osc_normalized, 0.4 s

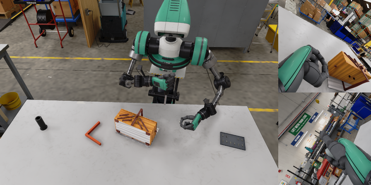R 443 86 421, -61 77 20, 79 61 8, 0, tips 67 95 79, 21 35 74, 5 31 64, -11 30 62, -28 41 72. L 539 149 132, 11 -96 -26, -99 -13 3, 0, tips 18 -41 105, 19 -53 107, 7 -45 63, -10 -43 56, -22 -41 51. Base. Camera 1273 101 1053, -70 -19 -69, -26 97 -1

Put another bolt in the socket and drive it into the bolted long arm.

[0.027, 0.017, -0.147, -0.007, -0.002, -0.162, 1.00, 0.000, 0.000, 0.000, 0.000, 0.000, 0.000, 0.000, 0.000, 0.000, 0.000, 0.000, 0.000, 0.000, 0.000, 0.000, -0.253, -0.396, 0.123, -0.537, 0.005, -0.461, 1.00, 0.000, 0.000, 0.000, 0.000, 0.000, 0.000, 0.000, 0.000, 0.000, 0.000, 0.000, 0.000, 0.000, 0.000, 0.000, 0.000, 0.000, 0.000]
